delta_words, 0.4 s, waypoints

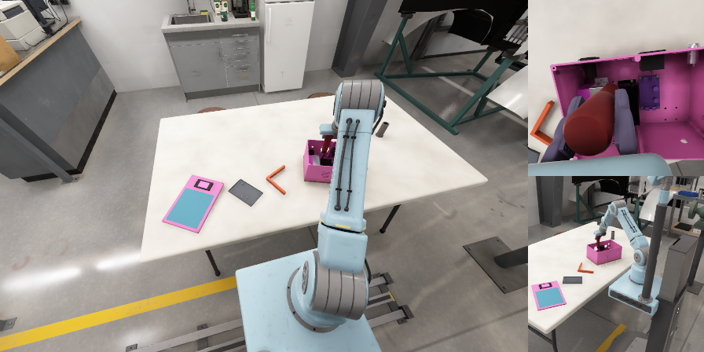R 330 616 744, 0 91 41, 100 1 -2, 34. Base. Camera 1568, 0 78 63, 100 0 0

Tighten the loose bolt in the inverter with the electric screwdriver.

R down 2 tipaway 0 close 34
